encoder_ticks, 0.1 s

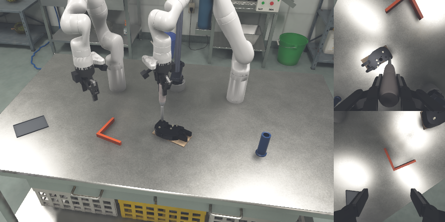R joints -26 17 -34 105 11 61 126, 431 -323 231, 0 0 -100, 67 75 0, 85. L joints 87 31 56 93 -27 70 28, 347 -22 228, 0 0 -100, -80 -61 0, 30. Camera 1390 158 978, -76 -12 -64, -15 99 0
1754,2239,1658,3246,2171,2745,3477,85,3033,2400,2688,3107,1739,2849,2365,30

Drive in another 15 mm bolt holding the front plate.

1754,2239,1658,3246,2171,2745,3477,85,3035,2404,2685,3117,1736,2839,2367,20
